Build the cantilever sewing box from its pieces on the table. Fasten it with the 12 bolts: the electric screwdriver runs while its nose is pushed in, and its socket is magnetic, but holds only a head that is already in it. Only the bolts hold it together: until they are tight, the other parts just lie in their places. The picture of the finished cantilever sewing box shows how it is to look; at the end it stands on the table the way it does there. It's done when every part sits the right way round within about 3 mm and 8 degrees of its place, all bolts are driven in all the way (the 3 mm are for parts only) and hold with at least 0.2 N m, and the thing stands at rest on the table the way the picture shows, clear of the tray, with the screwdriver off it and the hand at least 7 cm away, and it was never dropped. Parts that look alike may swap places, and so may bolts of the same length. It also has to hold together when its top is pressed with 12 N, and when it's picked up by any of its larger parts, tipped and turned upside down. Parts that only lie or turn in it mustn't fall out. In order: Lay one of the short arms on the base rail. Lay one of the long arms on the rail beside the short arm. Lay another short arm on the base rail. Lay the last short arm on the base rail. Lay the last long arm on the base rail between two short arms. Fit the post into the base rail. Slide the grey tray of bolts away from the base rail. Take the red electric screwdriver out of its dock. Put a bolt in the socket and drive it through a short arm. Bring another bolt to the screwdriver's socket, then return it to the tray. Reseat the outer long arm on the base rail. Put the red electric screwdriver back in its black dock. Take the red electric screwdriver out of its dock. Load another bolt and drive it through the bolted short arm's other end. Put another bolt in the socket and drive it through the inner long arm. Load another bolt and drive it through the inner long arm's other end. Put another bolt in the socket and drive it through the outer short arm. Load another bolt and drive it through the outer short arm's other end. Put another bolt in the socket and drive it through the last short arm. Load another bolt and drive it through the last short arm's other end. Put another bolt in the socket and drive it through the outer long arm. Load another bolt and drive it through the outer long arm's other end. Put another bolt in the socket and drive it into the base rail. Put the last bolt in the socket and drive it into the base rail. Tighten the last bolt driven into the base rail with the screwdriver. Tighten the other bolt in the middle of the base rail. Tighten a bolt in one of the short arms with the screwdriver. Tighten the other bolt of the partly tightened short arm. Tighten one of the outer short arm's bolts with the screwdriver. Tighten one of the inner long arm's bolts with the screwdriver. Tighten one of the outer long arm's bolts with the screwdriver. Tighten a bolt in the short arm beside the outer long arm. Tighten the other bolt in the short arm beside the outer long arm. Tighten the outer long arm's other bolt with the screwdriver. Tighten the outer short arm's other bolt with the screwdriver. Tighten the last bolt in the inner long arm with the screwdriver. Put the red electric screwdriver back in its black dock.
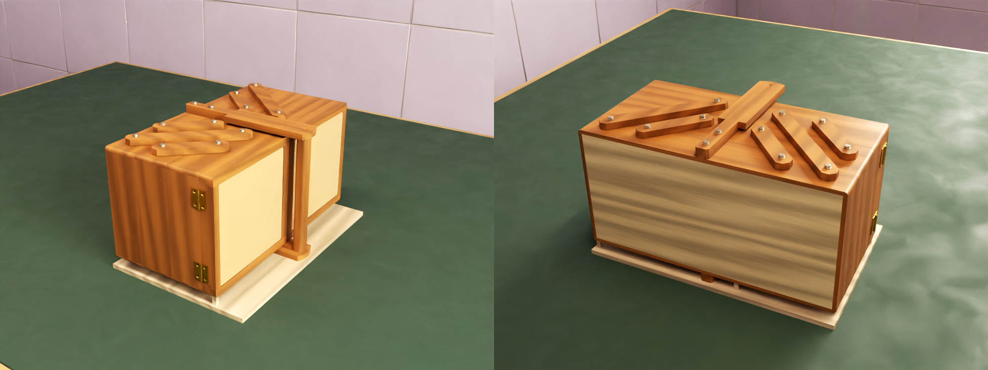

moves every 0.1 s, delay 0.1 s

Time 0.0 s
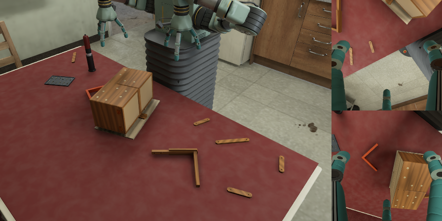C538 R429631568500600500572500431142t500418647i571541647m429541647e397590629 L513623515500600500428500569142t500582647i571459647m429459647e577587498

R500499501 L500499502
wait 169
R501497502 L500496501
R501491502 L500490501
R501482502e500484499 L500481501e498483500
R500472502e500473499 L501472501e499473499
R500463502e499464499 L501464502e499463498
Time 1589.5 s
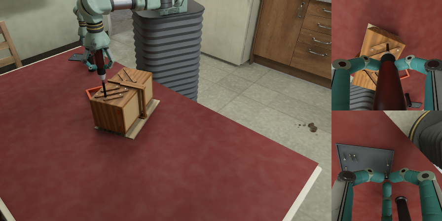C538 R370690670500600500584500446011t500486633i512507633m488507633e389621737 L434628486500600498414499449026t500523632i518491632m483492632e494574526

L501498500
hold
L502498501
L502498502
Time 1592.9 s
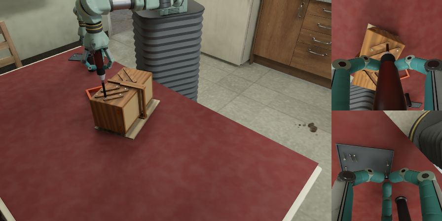C538 R370690670500600500584500446011t500486633i512507633m488507633e389621737 L434628485500600499414500449026t500523632i518491632m483492632e492574526

hold
L504497503
L503497504
L501497504
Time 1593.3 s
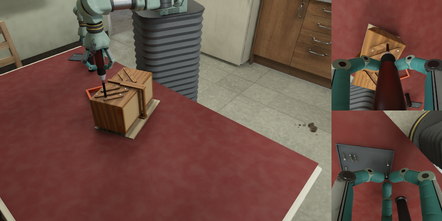C538 R370690670500600500584500446011t500486633i512507633m488507633e389621737 L434628485500600499414500449026t500523632i518491632m483492632e493574526

L500497504
L498497503
L498497502
L499497501
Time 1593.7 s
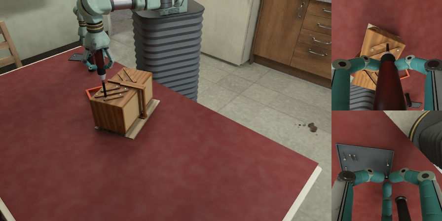C538 R370690670500600500584500446011t500486633i512507633m488507633e389621737 L434628486500600499414499449026t500523632i518491632m483492632e494574526

L500497500
L502497500
L503497501
hold
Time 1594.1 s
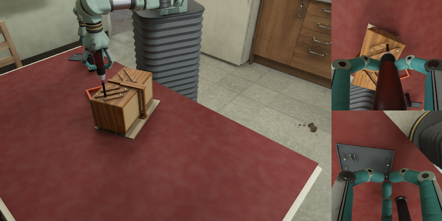C538 R370690670500600500584500446011t500486633i512507633m488507633e389621737 L434628485500600499414500449026t500523632i518491632m483492632e493574526

L503497502
L502497503
hold
L501498503
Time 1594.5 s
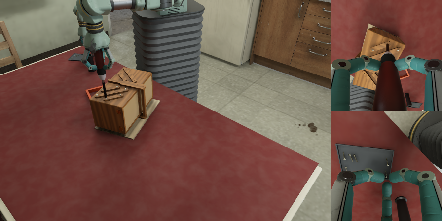C538 R370690670500600500584500446011t500486633i512507633m488507633e389621737 L434628485500600499414500449026t500523632i518491632m483492632e493574526

hold
hold
L501498502
hold
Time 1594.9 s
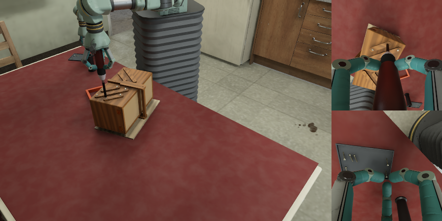C538 R370690670500600500584500446011t500486633i512507633m488507633e389621737 L434628485500600499414499449026t500523632i518491632m483492632e493574526

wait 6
Li481512484
hold
L501497501
L501495501
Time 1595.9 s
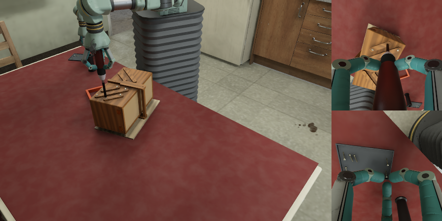C538 R370690670500600500584500446011t500486633i512507633m488507633e389621737 L434628485500600499414499449026t500523632i518491632m483492632e493574526

L501495502
L502495504
hold
L502497504
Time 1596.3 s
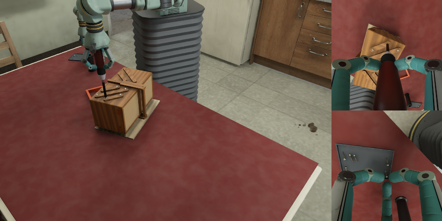C538 R370690670500600500584500446011t500486633i512507633m488507633e389621737 L434628485500600499414499449026t500523632i518491632m483492632e493574526

L502498503
L502499503
hold
hold
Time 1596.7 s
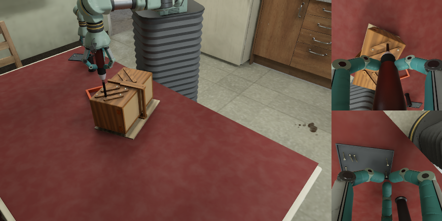C538 R370690670500600500584500446011t500486633i512507633m488507633e389621737 L434628486500600499414499449026t500523632i518491632m483492632e494574526

L501498502
hold
hold
hold
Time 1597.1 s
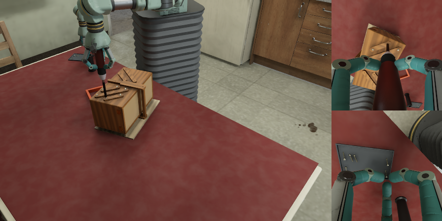C538 R370690670500600500584500446011t500486633i512507633m488507633e389621737 L435628486500600498414499449026t500523632i518491632m483492632e494574526

hold
hold
hold
hold
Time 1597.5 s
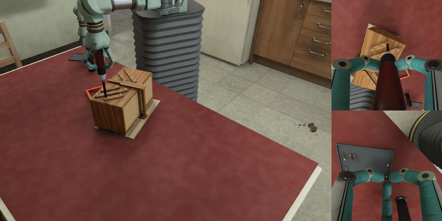C538 R370690670500600500584500446011t500486633i512507633m488507633e389621737 L434628486500600499414499449026t500523632i518491632m483492632e494574526

hold
L502497503
L502497504
L501497505
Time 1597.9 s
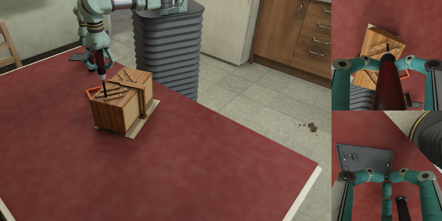C538 R370690670500600500584500446011t500486633i512507633m488507633e389621737 L435628486500600498414499449026t500523632i518491632m483492632e494574526

L500497505
L498497504
L498496502
L498497501
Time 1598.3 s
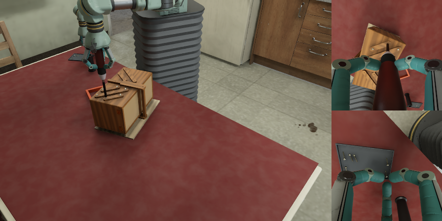C538 R370690670500600500584500446011t500486633i512507633m488507633e389621737 L434628486500600498414499449026t500523632i518491632m483492632e494574526

L500497500
L502498500
L504497500
L505497502
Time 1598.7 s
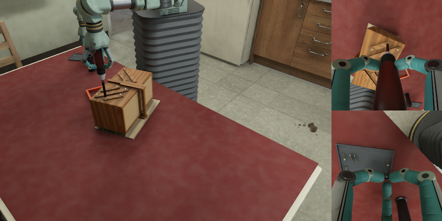C538 R370690670500600500584500446011t500486633i512507633m488507633e389621737 L434628486500600499414500449026t500523632i518491632m483492632e493574526

hold
L503498504
L501498504
L500497504
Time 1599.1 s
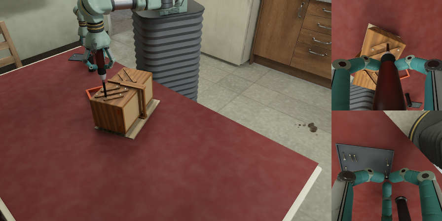C538 R370690670500600500584500446011t500486633i512507633m488507633e389621737 L435628486500600499414499449026t500523632i518491632m483492632e495574526

L499497503
L499497502
hold
L500497501
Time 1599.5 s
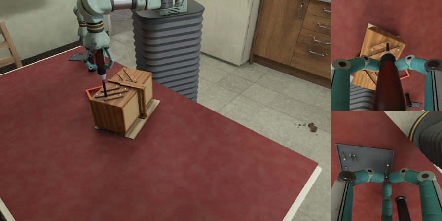C538 R370690670500600500584500446011t500486633i512507633m488507633e389621737 L434628486500600498414499449026t500523632i518491632m483492632e494574526

L501497501t500485491
L502497502
hold
L502498503
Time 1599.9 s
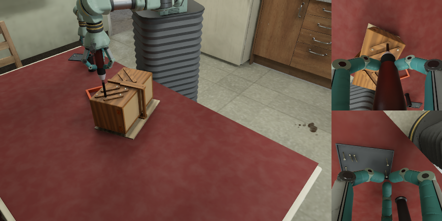C538 R370690670500600500584500446011t500486633i512507633m488507633e389621737 L434628486500600499414499449026t500523632i518491632m483492632e494574526

L502498503
hold
hold
hold
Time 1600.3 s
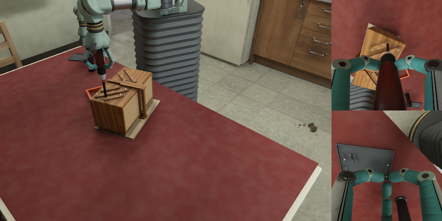C538 R370690670500600500584500446011t500486633i512507633m488507633e389621737 L434628486500600498414499449026t500523632i518491632m483492632e494574526

hold
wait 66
R501502501500499500500
R502510500500496500500
R502521499500493500500 L501499502
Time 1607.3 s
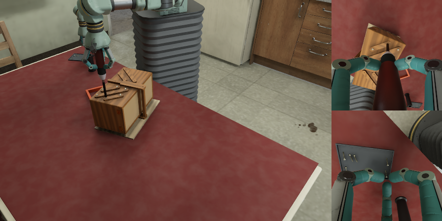C538 R370691670500600500584500446011t500486633i512507633m488507633e389621737 L434628486500600498414499449026t500523632i518491632m483492632e494574526

R503534498500490500500 L501501502
R502541497500489501500 L501503502
R502540498500491501500 L501504502
R501533499t500501499i499499499m501499499 L501504502
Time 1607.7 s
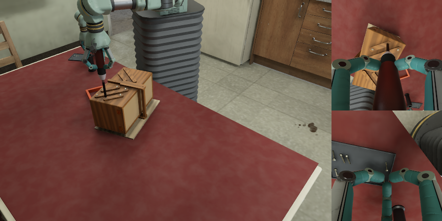C538 R370700669500600500589500454011t500486633i512507633m488507633e390625735 L434629486500600498414499449026t500523632i518491632m483492632e494574526

R501522500500497500500t500503498i496498497m504498497
R500513501t500505497i493496496m506496496 L501502502
Rt500505497i493496496m506496496
Rt500499502i502501502m498501502
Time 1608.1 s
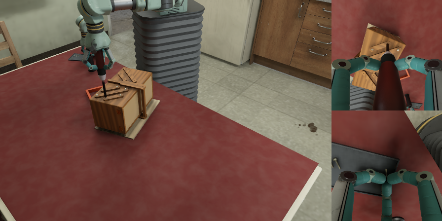C538 R371708669500600500591500458002t500490630i507504630m492505630e391630733 L434629486500600498414499449026t500523632i518491632m483492632e494574526

hold
Rt500498502i502501502m498502503
R501500501t500501499i497499499m501500500
Rt500503498i494497497m505497497
